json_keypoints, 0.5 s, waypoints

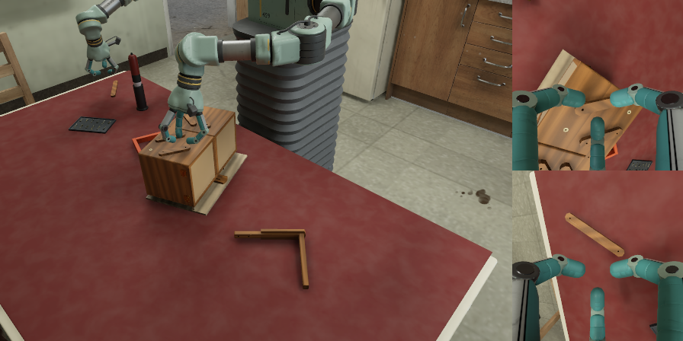R 462 -623 109, -19 -27 -94, 56 76 -33, 34, tips 0 -25 133, 21 13 133, -22 12 132. L 677 160 220, 32 0 -95, 95 -1 32, 34, tips 0 25 133, 22 -12 132, -22 -13 133. Base. Camera 1214 945 835, -58 -54 -61, -68 73 -1
{"right": {"points": [485.1, -591.4, 222.6, 446.7, -643.7, 118.2, 476.8, -603.0, 100.5], "thumb": [0.0, -24.7, 132.6], "index": [21.4, 12.6, 132.6], "middle": [-21.7, 12.3, 132.5]}, "left": {"points": [638.3, 160.4, 333.7, 702.3, 159.5, 228.6, 651.0, 160.2, 211.4], "thumb": [0.0, 25.0, 132.7], "index": [21.6, -12.1, 132.2], "middle": [-21.9, -12.8, 133.1]}, "base": [0.0, 0.0, 0.000]}

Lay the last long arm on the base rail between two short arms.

{"right": {"points": [466.9, -593.7, 120.4, 428.8, -645.6, 15.6, 459.4, -605.1, -1.8], "thumb": [0.0, -24.1, 132.6], "index": [21.0, 12.5, 132.5], "middle": [-21.6, 12.1, 132.3]}, "left": {"points": [638.3, 160.4, 333.7, 702.4, 159.6, 228.7, 650.9, 160.3, 211.3], "thumb": [0.0, 25.4, 132.7], "index": [21.7, -12.1, 132.1], "middle": [-21.7, -12.6, 133.0]}, "base": [0.0, 0.2, 0.000]}
